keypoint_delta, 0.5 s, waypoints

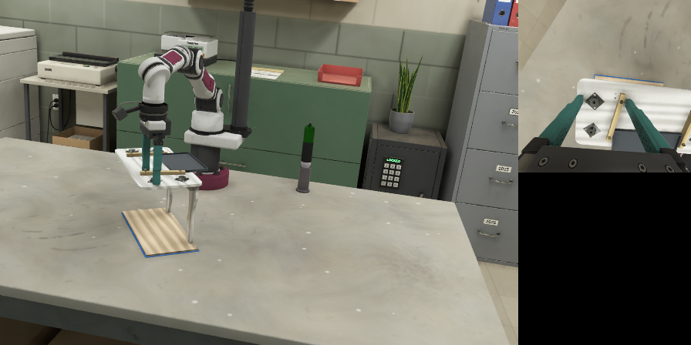R -222 463 1302, 0 100 0, -44 -1 90, 80. Camera 669, 3 32 95, 100 -9 0

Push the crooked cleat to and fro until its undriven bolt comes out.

R500501501497499506504500492
